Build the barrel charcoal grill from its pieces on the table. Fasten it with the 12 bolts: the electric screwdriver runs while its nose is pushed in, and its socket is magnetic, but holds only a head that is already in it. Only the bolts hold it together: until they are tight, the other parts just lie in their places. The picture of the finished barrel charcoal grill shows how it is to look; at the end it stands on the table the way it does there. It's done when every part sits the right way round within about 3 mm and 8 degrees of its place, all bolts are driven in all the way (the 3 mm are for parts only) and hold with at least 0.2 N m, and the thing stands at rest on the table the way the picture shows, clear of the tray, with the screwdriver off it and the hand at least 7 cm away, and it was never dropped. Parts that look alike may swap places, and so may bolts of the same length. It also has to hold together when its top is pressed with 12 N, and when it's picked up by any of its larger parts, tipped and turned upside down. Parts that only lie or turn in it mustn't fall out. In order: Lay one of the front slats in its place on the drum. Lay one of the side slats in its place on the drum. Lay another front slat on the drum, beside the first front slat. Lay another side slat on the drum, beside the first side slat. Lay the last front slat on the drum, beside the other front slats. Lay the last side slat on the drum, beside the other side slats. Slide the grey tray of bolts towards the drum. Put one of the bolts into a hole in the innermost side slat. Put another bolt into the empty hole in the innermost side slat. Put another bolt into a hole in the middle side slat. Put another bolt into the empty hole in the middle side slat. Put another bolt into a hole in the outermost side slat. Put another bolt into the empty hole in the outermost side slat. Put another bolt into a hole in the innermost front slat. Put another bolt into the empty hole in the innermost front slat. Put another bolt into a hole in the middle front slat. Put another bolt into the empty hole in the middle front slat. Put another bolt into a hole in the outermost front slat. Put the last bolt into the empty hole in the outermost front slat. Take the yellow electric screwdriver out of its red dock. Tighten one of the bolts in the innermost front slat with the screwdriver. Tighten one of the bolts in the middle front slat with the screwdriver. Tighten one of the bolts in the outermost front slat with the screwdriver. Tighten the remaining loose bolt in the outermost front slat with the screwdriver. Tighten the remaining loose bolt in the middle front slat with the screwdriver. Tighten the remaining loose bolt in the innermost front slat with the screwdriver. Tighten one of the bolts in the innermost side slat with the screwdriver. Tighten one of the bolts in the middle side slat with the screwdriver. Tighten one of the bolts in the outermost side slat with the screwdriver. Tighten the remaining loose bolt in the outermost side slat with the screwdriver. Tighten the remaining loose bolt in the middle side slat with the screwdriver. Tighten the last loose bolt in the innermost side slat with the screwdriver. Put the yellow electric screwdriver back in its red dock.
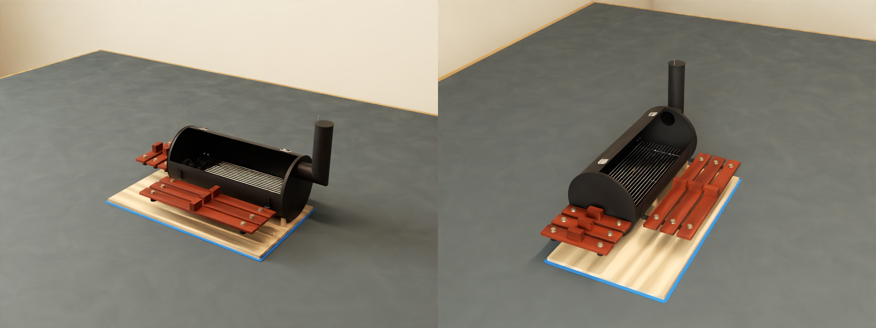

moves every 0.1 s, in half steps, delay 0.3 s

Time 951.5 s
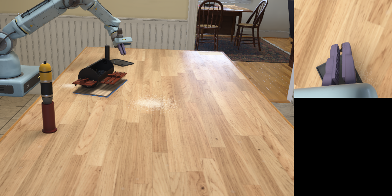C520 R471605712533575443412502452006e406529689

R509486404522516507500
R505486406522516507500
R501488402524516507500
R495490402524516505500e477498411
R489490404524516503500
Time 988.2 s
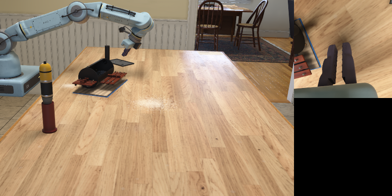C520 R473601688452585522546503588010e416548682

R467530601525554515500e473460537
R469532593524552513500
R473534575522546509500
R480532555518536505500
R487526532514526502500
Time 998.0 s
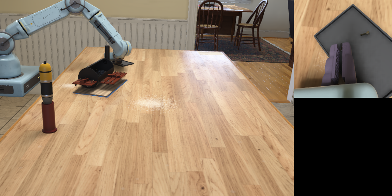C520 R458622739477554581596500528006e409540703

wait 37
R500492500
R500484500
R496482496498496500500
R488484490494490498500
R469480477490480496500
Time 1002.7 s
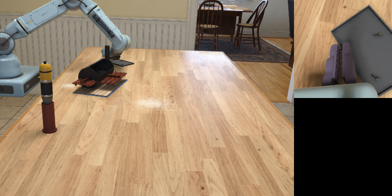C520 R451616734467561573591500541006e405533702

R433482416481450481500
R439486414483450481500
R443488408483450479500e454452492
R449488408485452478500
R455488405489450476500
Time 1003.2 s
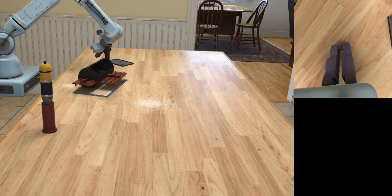C520 R433610715453578541565499576006e394518699

R461490403491450476500
R467492403493452474500
R473492401495450474500
R477490399497450474500
R483490399499452474500
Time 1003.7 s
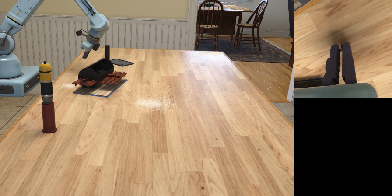C520 R418607687461592509520499598006e379503692

R487490400503452474500
R493494404505452474500
R497494402507452474500
R501494402509452476500
R507494408511454478500
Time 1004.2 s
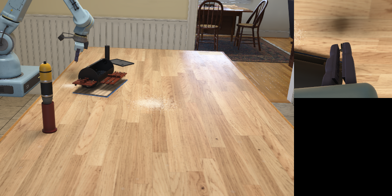C520 R413604660484599497474499596006e367494678

R511494414513456480500
R515496415513456482500
R519500415515456481500e508516428
R523504415517456483500
R527508413520454485500
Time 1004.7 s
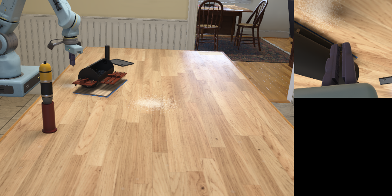C520 R414603637504600504438500579006e363493663

R527512415522454487500
R528516427520460489500
R522518447516468491500
R515516467512478496500
R509512480508488498500
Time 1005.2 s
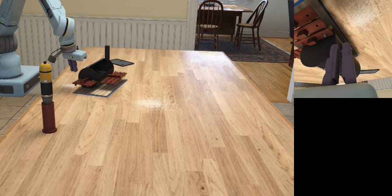C520 R421604613512596525411500546006e367501640

R504506494502496498500
hold
hold
hold
hold
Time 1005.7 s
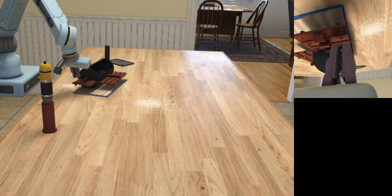C520 R425608605511593536404500529006e370510628

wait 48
R500502500
R500510500
R500516502
R500514502e500508490
hold
hold
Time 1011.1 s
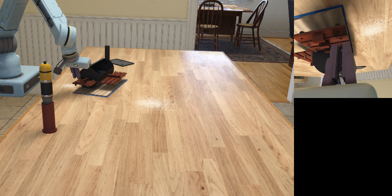C520 R425609605511593535404501529006e371510628

hold
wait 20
R500504500
R500508500500500496500
R500508500e492502486
R500504500
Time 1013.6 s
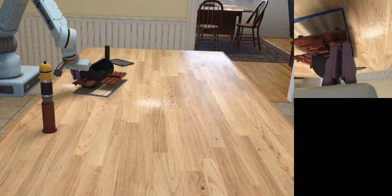C520 R425610605511593535404501529006e370511626

hold
hold
hold
hold
hold
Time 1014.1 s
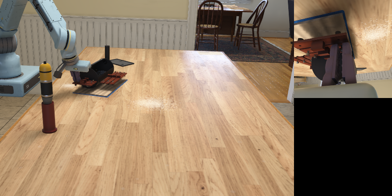C520 R425612605513593535404502529006e369511625

hold
hold
hold
hold
hold
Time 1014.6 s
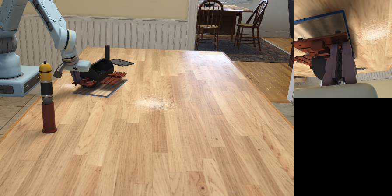C520 R425612605513593535404502529006e369511625

hold
hold
hold
hold
hold
hold
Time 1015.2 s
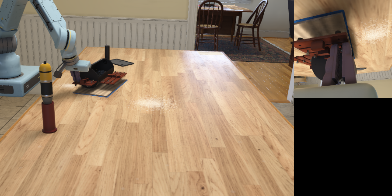C520 R425612605513593535404502529006e369511625

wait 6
R500500500500500500504
hold
hold
hold
hold
hold
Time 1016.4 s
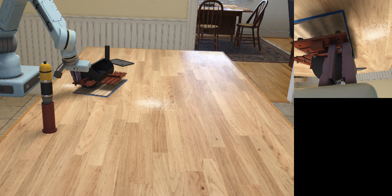C520 R425612605513593535404502529010e369511625

hold
hold
hold
hold
hold
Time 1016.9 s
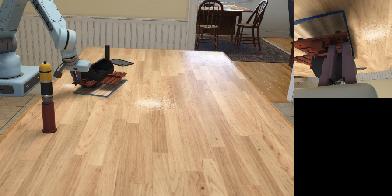C520 R425612605513593535404502529010e369511625

hold
hold
hold
hold
hold
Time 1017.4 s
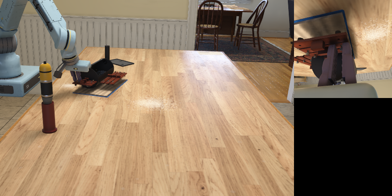C520 R425612605513593535404502529010e369511625

hold
hold
hold
hold
hold
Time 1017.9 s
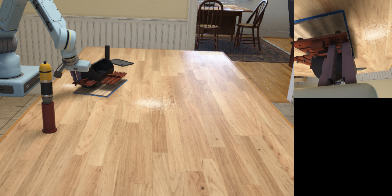C520 R425612605513593535404502529010e369511625

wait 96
R500490500
R498474500
R496466502
R498472508500502500500
R501468520498506500500
R501454534496510502500
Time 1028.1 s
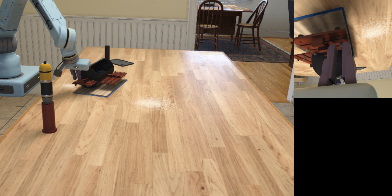C520 R424608605513593535404502529010e368509627

R502444554494514502500
R504442572494516502500
R505446586494516502500
R507452592494516504500
R507462594496518504500
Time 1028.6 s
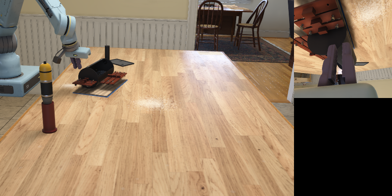C520 R425596615515594531407503537010e362499639

R507470598496518504500
R509478600494516504500
R513484598494516504500
R517488599494516504500
R520490603494516504500
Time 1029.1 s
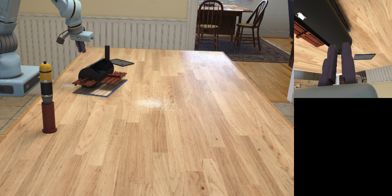C520 R426586638516596524414502551010e357492655

R521494601496518504500
R523498599496518504500
R527504597496516506500
R531508599496516506500
R531510595496518504500
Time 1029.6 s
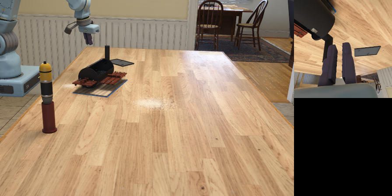C520 R432583668516597516424502565010e356490669

R533512597496518504500
R533518597496518506500
R533522593496516506500
R535524591496516504500
R539528591496518504500
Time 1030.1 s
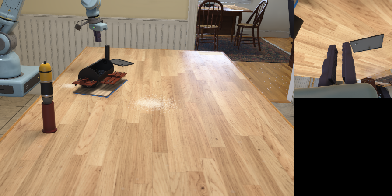C520 R440585695513599510435501576010e366494680

R541534591496518506500
R541538587498516506500
R541542583498516506500
R541546581496516506500e550562568
R543552579496518506500
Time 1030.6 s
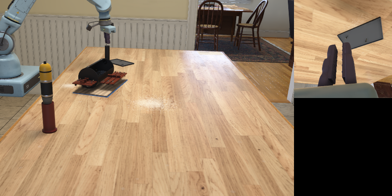C520 R451593720508600504448500586010e380505695

R543558575498518504500
R540558559500516504500
R534556549500514504500
R525544533500510504500
R515530520500506502500
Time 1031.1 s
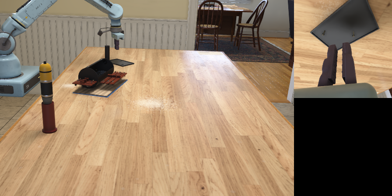C520 R461605739503600501462500592010e392519709

R508516508
R504506504500502500500
hold
hold
hold
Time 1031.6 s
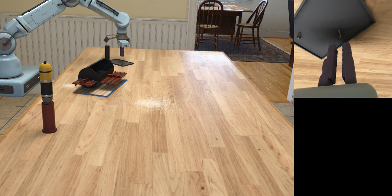C520 R467616748500600500469500595010e399532716

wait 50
R498502500
R498514498
R496532498500498500500
R496536498
R498520500
hold
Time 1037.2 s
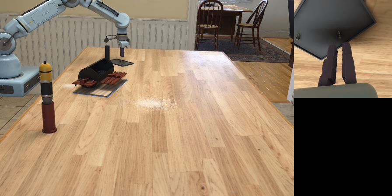C520 R467617748500600500470500595010e399533716

hold
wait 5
R500506500
R500512500
R500510500
hold
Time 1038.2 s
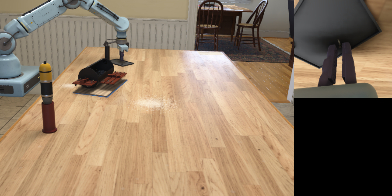C520 R466622747500600500469500595010e400535716

hold
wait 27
R500500500500500500496
hold
hold
hold
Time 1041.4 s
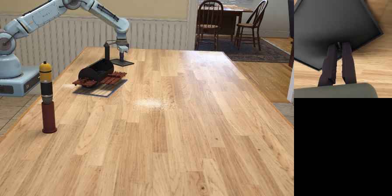C520 R466624747500600500469500595010e400535717

R500500500500500500497
hold
hold
hold
hold
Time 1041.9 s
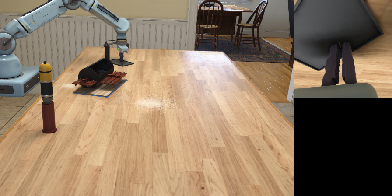C520 R466624747500600500469500595006e400535717

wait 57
R498494498
R498486498
R500484498500494500500
R500490496500486500500
R498494492500476500500
R498494486500464500500
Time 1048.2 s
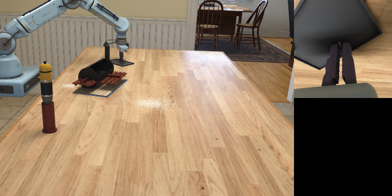C520 R466622747500600500469500595006e400534716

R497496480500454500500
R497496476500446500500
R497498472500442500500
R497498472500442500500
R497498474500442500500
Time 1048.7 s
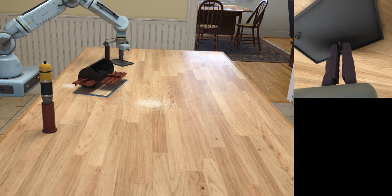C520 R465620744500600500444500583006e400532712

R497500474500442500500
R495502474500442500500
R495504476500444500500
R497506480500450500500
R499508482500458500500
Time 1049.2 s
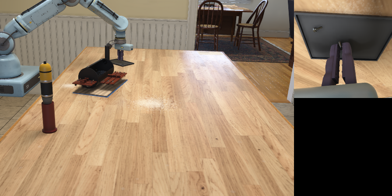C520 R465620736500600500406500535006e402528702

R500510488500472500500
R500510494500484500500
R500508498500494500500
R500508498
R500506500
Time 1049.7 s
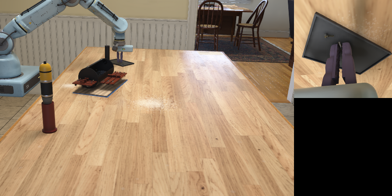C520 R464622731500600500400500497006e403529697

R500504500
hold
hold
hold
hold
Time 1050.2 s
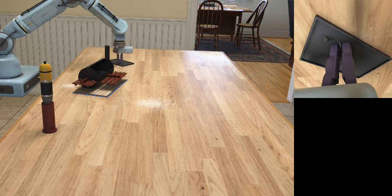C520 R464623731500600500400500496006e404529697

hold
hold
hold
R500500500500500500504
hold
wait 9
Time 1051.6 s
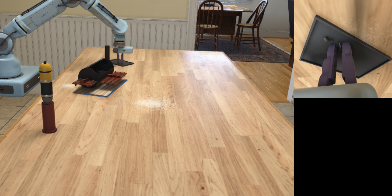C520 R464623731500600500400500496010e404529697

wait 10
R500498500
R498490500
R498482500498500500500
R498484500494500500500
R500490502486498498500
R500492502474498499500
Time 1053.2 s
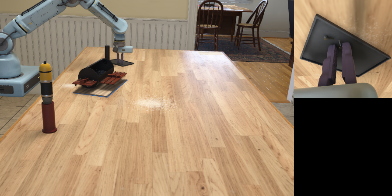C520 R464622731500600500400500496010e404529697

R498490506464500499500
R498490508456500498500
R498490510450498498500
R498490514448498498500
R501490516446500496500
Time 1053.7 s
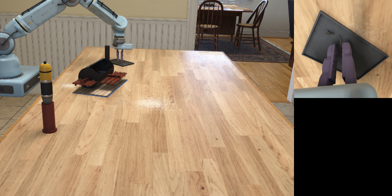C520 R463619732501596474400500495010e400531710

R501490516446500496500
R499490516448498498500
R499492516452498498500
R498496514460500497500
R498500508470500499500
